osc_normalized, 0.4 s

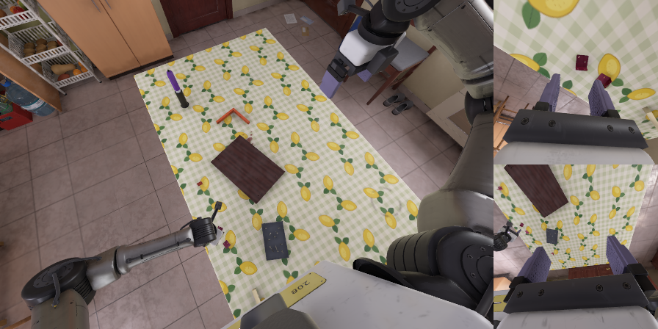R 385 -380 535, 0 0 -100, 0 -100 0, 94. L 278 93 70, 0 0 -100, -85 -53 0, 49. Base. Camera 209 -27 839, 32 -17 -93, -48 -88 0

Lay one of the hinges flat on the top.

[0.000, 0.000, 0.000, 0.000, 0.000, 0.000, -1.00, -0.064, -0.003, -0.115, 0.001, -0.002, 0.135, -0.05, 0.000, 0.000, 0.000]
